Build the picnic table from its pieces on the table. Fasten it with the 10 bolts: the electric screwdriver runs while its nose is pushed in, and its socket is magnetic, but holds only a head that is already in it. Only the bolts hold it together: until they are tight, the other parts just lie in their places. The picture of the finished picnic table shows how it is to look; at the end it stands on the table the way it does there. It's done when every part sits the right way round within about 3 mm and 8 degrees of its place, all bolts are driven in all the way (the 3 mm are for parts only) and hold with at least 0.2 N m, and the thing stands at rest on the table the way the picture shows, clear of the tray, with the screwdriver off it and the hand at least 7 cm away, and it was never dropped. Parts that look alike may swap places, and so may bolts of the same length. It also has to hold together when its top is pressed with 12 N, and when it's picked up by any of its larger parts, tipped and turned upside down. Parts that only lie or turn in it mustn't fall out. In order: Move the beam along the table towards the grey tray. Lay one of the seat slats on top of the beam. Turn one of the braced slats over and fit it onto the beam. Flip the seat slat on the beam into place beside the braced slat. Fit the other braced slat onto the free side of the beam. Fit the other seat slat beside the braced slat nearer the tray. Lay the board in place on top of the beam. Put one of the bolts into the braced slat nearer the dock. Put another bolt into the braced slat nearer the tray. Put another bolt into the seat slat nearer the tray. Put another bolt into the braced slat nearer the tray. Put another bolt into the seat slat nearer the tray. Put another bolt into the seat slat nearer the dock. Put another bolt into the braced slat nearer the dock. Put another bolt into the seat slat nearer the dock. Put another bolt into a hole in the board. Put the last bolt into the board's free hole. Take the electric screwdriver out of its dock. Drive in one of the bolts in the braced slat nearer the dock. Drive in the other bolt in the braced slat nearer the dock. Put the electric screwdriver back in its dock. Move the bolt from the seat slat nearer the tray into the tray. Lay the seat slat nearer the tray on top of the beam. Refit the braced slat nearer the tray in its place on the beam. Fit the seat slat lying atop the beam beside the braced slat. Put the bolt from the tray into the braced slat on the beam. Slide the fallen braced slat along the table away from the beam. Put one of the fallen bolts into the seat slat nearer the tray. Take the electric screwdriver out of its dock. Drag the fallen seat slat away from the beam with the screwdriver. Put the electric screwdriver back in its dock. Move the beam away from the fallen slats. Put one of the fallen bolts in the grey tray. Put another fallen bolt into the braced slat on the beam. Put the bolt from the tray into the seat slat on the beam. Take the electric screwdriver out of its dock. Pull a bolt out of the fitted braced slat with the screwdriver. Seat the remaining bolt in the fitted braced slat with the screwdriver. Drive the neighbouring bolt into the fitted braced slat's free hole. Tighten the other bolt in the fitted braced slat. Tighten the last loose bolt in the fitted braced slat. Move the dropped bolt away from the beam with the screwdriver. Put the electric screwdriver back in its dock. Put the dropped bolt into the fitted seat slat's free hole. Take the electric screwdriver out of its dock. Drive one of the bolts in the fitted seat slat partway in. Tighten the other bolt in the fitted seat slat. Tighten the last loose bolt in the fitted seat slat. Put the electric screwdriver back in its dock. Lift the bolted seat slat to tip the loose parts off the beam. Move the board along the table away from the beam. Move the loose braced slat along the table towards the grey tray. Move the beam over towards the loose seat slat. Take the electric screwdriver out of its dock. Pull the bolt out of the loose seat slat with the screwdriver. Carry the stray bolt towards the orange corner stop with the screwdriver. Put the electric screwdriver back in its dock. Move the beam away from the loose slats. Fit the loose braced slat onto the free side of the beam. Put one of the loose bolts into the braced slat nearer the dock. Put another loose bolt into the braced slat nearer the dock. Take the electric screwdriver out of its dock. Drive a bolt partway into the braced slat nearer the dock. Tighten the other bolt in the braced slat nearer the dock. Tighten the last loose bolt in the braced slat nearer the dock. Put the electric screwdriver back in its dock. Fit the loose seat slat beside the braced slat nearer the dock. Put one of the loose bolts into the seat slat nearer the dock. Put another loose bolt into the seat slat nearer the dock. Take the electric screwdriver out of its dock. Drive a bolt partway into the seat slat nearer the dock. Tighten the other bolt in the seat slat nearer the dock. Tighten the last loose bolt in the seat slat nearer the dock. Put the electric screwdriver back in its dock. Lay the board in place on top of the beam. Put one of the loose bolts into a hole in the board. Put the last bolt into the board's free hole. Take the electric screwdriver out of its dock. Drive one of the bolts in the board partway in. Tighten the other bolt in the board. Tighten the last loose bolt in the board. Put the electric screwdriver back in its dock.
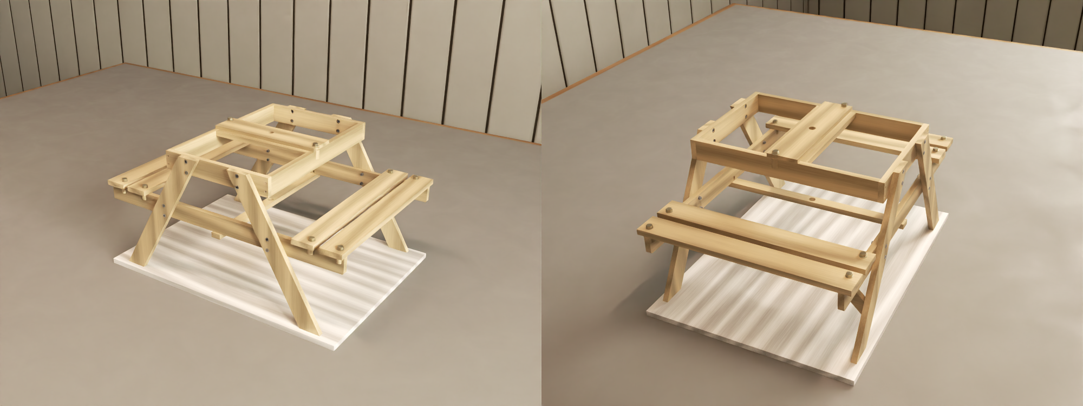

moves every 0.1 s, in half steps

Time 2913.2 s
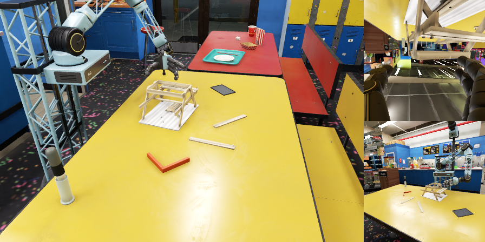C530 R469633631498521402600497497136t500419676i530578678m500578679r470624657e409519702

R468462412516512491500t500507500i500489500m500490500
R466462411516512491500t500506499i500489500m500490499
R466466411516512491500t500506499i500488500m500490499
R464472410516512491500t500507500i500489500m500490500
R464476410516512491500t500508500i500488500m500489500
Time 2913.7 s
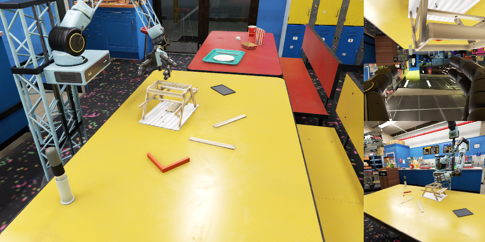C530 R459623605489537408598489484109t500430676i530559678m500562678r470624657e408500686

R468476412516512491500t500509500i500489500m500489500
R468476411516512491500t500510500i500488500m500488500
R468478408516510491500t500510500i500489500m500488500
R466480407515510490500t500510500i500495500m500495500
R465480409515512490500t500510500i500496500m500495500
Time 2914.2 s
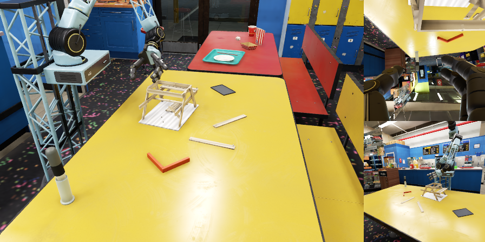C530 R450618580484552416595484472080t500442676i530544678m500545678r470624657e407484668

R465482409516512491500t500510500m500496500
R465482409516512491500t500510500
R466484407515510490500t500502500i500497500m500498500
R463486408515510490500t500509499i500491499m500491499r500498502
R463486408515512490500t500518496i500485497m500485497r500494505
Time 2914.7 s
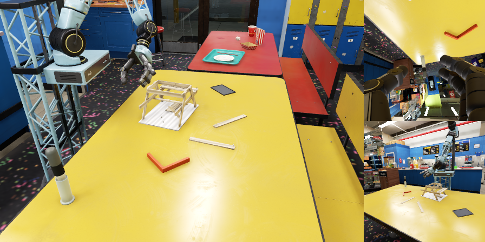C530 R440614556480565427589481459065t500452676i530540678m500541678r470624658e404473646

R463484408515512490500t500520496i500486497m500485497r500492506
R464484410515510490500t500499501i500507501m500506501r500502498
R463486408515510490500t500491502
R464488410515510490500m500512502
R469490418514510491500e483486439
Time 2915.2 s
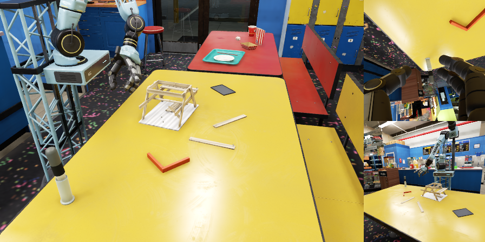C530 R431611533480576439583480448055t500460675i530539678m500538678r470623658e398465624

R472488426511510492500
R476490430511508492500
R475492432511508492500e493494453
R474492434511508492500e503500465
R476494435510508494500e513504468
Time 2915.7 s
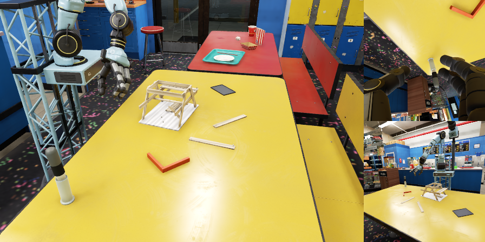C530 R424609514481584450576481438062t500456676i530541678m500541678r470624657e396463611

R475494432510508494500e515506463
R474496429511508492500e515506458
R473496431511508492500e515506456
R475496432511508492500e514508453
R473496431511508492500e515510451
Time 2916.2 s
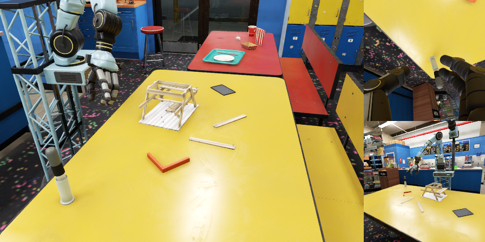C530 R417608494483591462570484430062t500456676i530541678m500541678r470624657e400465599

R473496431511508492500e518512449
R474496429511508492500e522516446
R473496424512510490500e528522440
R465494418515510490500e534528432
R464496410515510490500e542538425
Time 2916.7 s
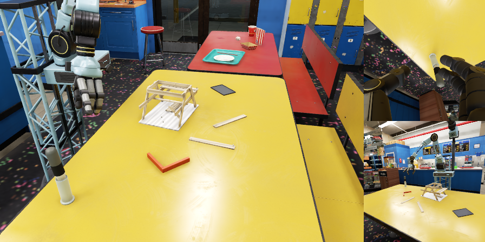C530 R409607474487596475562488422062t500456676i530541678m500541678r470624657e408471583

R464500406515512490500e550550415
R466502407515512490500e542554409
R466506416515510490500
R466508423512508490500
R467512421512510490500e495544407
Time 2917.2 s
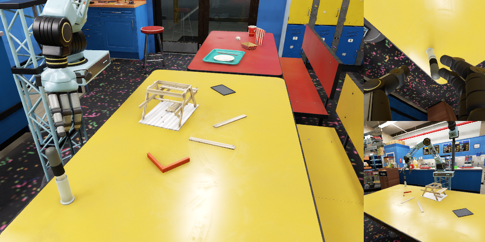C530 R401608453493599489554494416062t500456676i530541678m500541678r470624657e415483558

R469518418512510490500
R472524426511508492500
R474522443508508493500
R485518465505506496500
R492516482502502496500
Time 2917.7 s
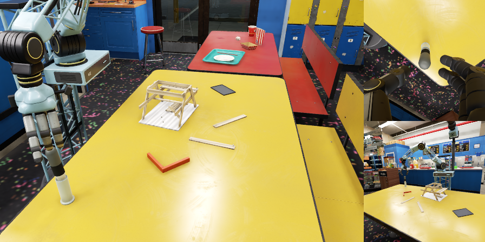C530 R394613434500600500546500411062t500456676i530541678m500541678r470624657e413496537

R497510494501500498500
hold
hold
hold
hold
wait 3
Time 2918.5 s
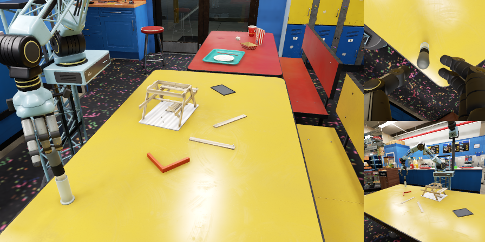C530 R393615433500600500546500411062t500456676i530541678m500541678r470624657e412497535

hold
R497510501
R496524503499500497500
R498546504498500495500
R500562504499500493500
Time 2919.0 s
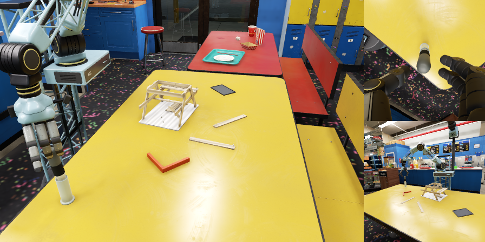C530 R393620433502600500546499411062t500456676i530541678m500541678r470624657e412498534

R498572504499500493500e497524471
R496572503499502493500
R497564505499502493500
R500552504
R498542504
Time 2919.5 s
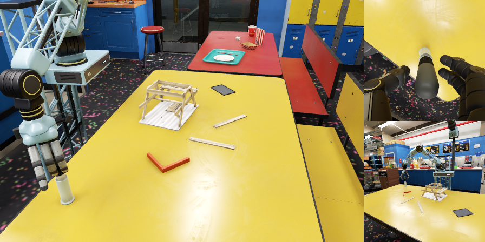C530 R392639434508600500545497411062t500456676i530541678m500541678r470624657e410504526

R500536500
R498526499
R498516499
R499508502
hold
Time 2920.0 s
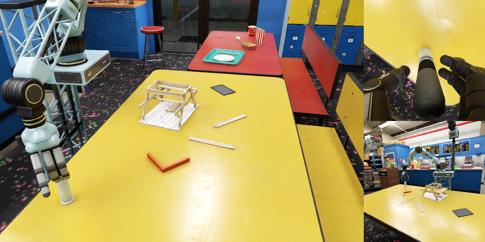C530 R392644434508600500545496411062t500456676i530541678m500541678r470624657e410506524

hold
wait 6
R503500499500498500500
R504502497t500502500i500498500m500498500
Rt500505500i500495500m500495500
hold
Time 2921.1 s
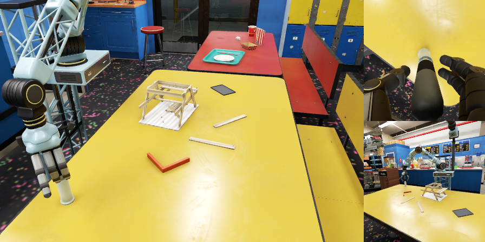C530 R393645434508600500546496411059t500458676i530540678m500540678r470624657e410507524

Rt500505500i500495500m500495500
Rt500505500i500495500m500495500
Rt500505500i500495500m500495500
Rt500505500i500495500m500495500
Rt500505500i500495500m500495500
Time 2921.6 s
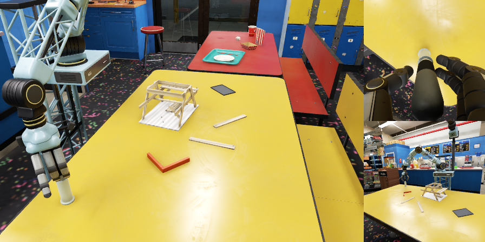C530 R393645434508600500546496411045t500465676i530532678m500532678r470624657e410507524

Rt500505500i500495500m500495500
Rt500505500i500495500m500495500
Rt500505500i500495500m500495500
Rt500505500i500495500m500499500
Rt500505500i500495500m500501500
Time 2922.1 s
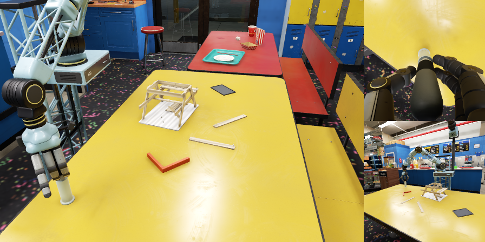C530 R393645434508600500546496411033t500471676i530525678m500527678r470624657e410507524

Rt500505500i500495500m500501500
Rt500505500i500495500
Rt500505500i500495500
Rt500501500i500499500m500499500
Rt500509497i500492497m500491498r500497503
Rt500519492i500485494m500483495r500493506
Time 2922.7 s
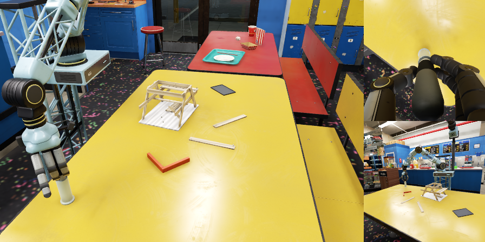C530 R393644434508600500546496411029t500476676i530520678m500528678r470624658e410507524

Rt500526488i500480491m500478492
Ri500481492r500492506
Rt500525489i500480492m500478492r500492506
Rr500492506
Rr500492505
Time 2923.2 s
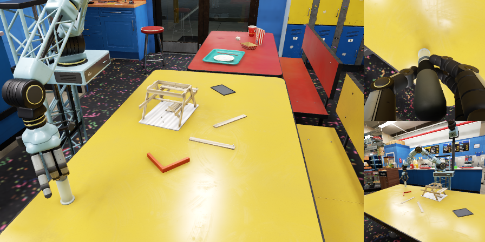C530 R393645434508600500546496411025t500478675i530518677m500527678r470612667e410507524

Rr500492505
Rr500493504
Rr500492504
hold
Rr500494503
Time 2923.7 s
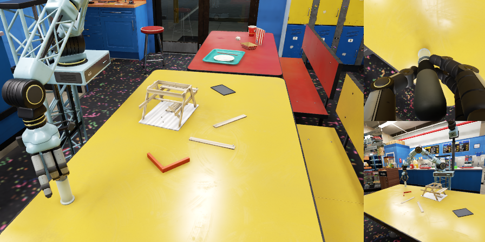C530 R393645434508600500546496411025t500478675i530518677m500527678r470600674e410507524

Rr500494503
hold
hold
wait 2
R499494502
R499490502
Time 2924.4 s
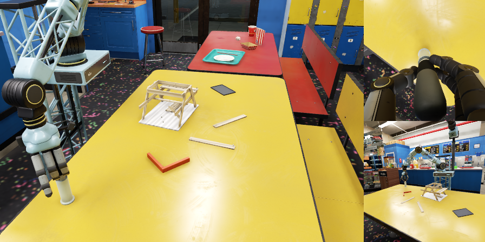C530 R393644434508600500546496411025t500478675i530518677m500527678r470595676e410507524

R499480502e504494509
R500466500
R501448498
R500434500
R500426500
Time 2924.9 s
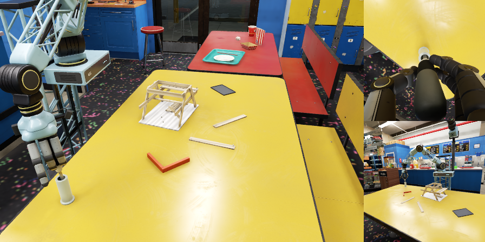C530 R393632434508600500546496411025t500478675i530518677m500527678r470595676e410502528

R502420501
R502420508500498500500e497466535
R509426521
R518440539500498500500
R522454557500496500500
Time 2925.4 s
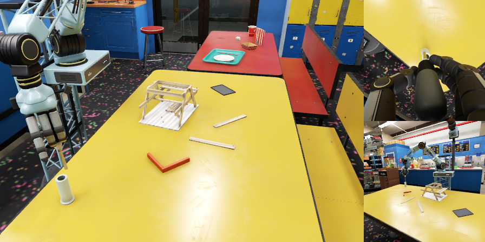C530 R395614440508600499548495412025t500478675i530518677m500527678r470595676e409492539

R526466578502494501500
R533472590502494501500
R536476594501492503500e500454581
R538480595501492503500
R538484595502492501500
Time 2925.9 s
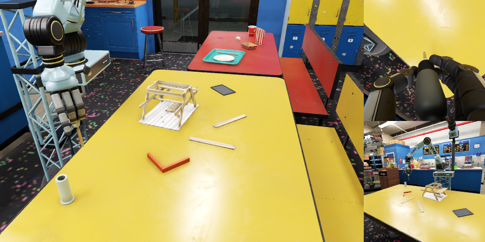C530 R405608464507600499553496416025t500478675i530518677m500527678r470595676e407478560

R534486593502492501500
R534486593502494501500e483464575
R538484595502494501500
R539486596502492501500
R538486595502492501500
